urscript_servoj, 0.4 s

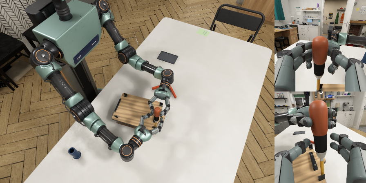R joints 47 13 40 96 -92 -3, 662 -139 212, 14 99 -5, 99 -14 1, 44, tips 0 -31 146, 12 30 147, -12 30 147. L joints 41 -15 56 76 -70 8, 662 -127 258, 21 -98 0, -98 -21 0, 27, tips 0 21 145, 12 -22 146, -12 -22 146. Torso joints 671. Base. Camera 829 -524 1088, -32 46 -83, 86 51 -5
servoj([0.8171, 0.2298, 0.7008, 1.6770, -1.6041, -0.0533]) # right
rq_move(166) # right
set_thumb([0.000, -0.031, 0.146]) # right
set_index([0.012, 0.030, 0.147]) # right
set_middle([-0.012, 0.030, 0.147]) # right
servoj([0.7193, -0.2607, 0.9752, 1.3225, -1.2158, 0.1411]) # left
rq_move(201) # left
set_thumb([0.000, 0.021, 0.145]) # left
set_index([0.012, -0.022, 0.146]) # left
set_middle([-0.012, -0.022, 0.146]) # left
set_torso([0.671])
set_base([0.000, 0.000, 0.0000])

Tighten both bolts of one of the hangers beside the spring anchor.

servoj([0.7508, 0.2375, 0.8305, 1.6954, -1.5457, 0.0103]) # right
servoj([0.7708, -0.2491, 0.9056, 1.3512, -1.2541, 0.1217]) # left
rq_move(231) # left
set_thumb([0.000, -0.011, 0.128]) # left
set_index([0.012, 0.005, 0.136]) # left
set_middle([-0.012, 0.002, 0.136]) # left
set_base([0.000, 0.000, 0.0003])
